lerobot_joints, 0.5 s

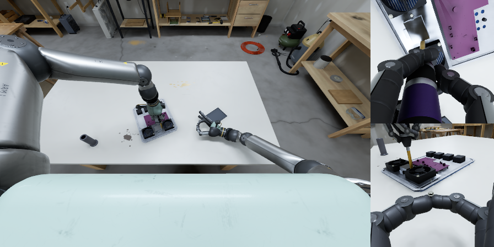R joints 18 41 -58 76 -12 44 118, 500 -74 70, 34 94 -3, 94 -34 -1, 0, tips 0 -8 128, 23 84 143, 0 5 131, -23 79 145. L joints 96 29 -121 100 -59 -3 -21, 522 153 127, 7 -3 -100, 100 0 7, 24, tips 0 8 144, 23 -2 147, 0 -33 146, -23 10 140. Torso joints 800. Base. Head 0 60. Camera 120 -1 750, 50 0 -87, 0 -100 0
{"right_j1.pos": 18.2, "right_j2.pos": 40.9, "right_j3.pos": -58.2, "right_j4.pos": 76.4, "right_j5.pos": -12.1, "right_j6.pos": 43.9, "right_j7.pos": 118.1, "right_grip.pos": 0, "right_thumb_x.pos": 0.0, "right_thumb_y.pos": -8.3, "right_thumb_z.pos": 128.0, "right_index_x.pos": 23.0, "right_index_y.pos": 83.9, "right_index_z.pos": 143.2, "right_middle_x.pos": 0.0, "right_middle_y.pos": 5.0, "right_middle_z.pos": 130.6, "right_ring_x.pos": -23.0, "right_ring_y.pos": 79.4, "right_ring_z.pos": 144.8, "left_j1.pos": 96.1, "left_j2.pos": 29.3, "left_j3.pos": -121.0, "left_j4.pos": 100.3, "left_j5.pos": -58.6, "left_j6.pos": -2.7, "left_j7.pos": -20.8, "left_grip.pos": 19, "left_thumb_x.pos": 0.0, "left_thumb_y.pos": 8.4, "left_thumb_z.pos": 144.2, "left_index_x.pos": 23.0, "left_index_y.pos": -1.7, "left_index_z.pos": 146.8, "left_middle_x.pos": 0.0, "left_middle_y.pos": -33.0, "left_middle_z.pos": 146.1, "left_ring_x.pos": -23.0, "left_ring_y.pos": 10.2, "left_ring_z.pos": 139.9, "t1.pos": 800.1, "forward.pos": 0.0, "left.pos": 0.0, "turn_left.pos": 0.0, "pan.pos": -0.1, "tilt.pos": 60.1}

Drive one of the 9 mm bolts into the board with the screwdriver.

{"right_j1.pos": 18.2, "right_j2.pos": 40.8, "right_j3.pos": -58.2, "right_j4.pos": 76.4, "right_j5.pos": -12.1, "right_j6.pos": 43.9, "right_j7.pos": 118.2, "right_grip.pos": 0, "right_thumb_x.pos": 0.0, "right_thumb_y.pos": -2.9, "right_thumb_z.pos": 123.5, "right_index_x.pos": 23.0, "right_index_y.pos": 88.6, "right_index_z.pos": 140.0, "right_middle_x.pos": 0.0, "right_middle_y.pos": 0.3, "right_middle_z.pos": 129.4, "right_ring_x.pos": -23.0, "right_ring_y.pos": 79.1, "right_ring_z.pos": 145.0, "left_j1.pos": 95.8, "left_j2.pos": 29.4, "left_j3.pos": -121.2, "left_j4.pos": 100.1, "left_j5.pos": -58.2, "left_j6.pos": -3.0, "left_j7.pos": -21.0, "left_grip.pos": 7, "left_thumb_x.pos": 0.0, "left_thumb_y.pos": -8.6, "left_thumb_z.pos": 135.2, "left_index_x.pos": 23.0, "left_index_y.pos": -0.8, "left_index_z.pos": 146.4, "left_middle_x.pos": 0.0, "left_middle_y.pos": -5.8, "left_middle_z.pos": 137.5, "left_ring_x.pos": -23.0, "left_ring_y.pos": 10.6, "left_ring_z.pos": 139.8, "t1.pos": 799.7, "forward.pos": 0.0, "left.pos": -0.1, "turn_left.pos": 0.0, "pan.pos": -0.1, "tilt.pos": 60.1}
